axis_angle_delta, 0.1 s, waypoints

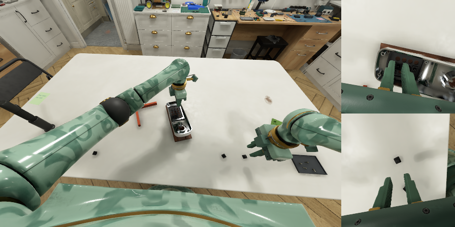R 319 -315 849, 0 8 -100, -100 0 0, 24. L 564 -8 829, 0 -3 -100, -96 -29 1, 14. Base. Camera 158 4 1311, 57 4 -82, 7 -100 0

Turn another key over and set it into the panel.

right position: -0.3 -0.4 -1.8; rotation: -1.00 0.06 0.00 4.0
left position: -0.1 0.1 -2.0; rotation: 1.00 0.02 -0.01 1.7; gripper: 1.0
base: 0.0 0.0 0.0
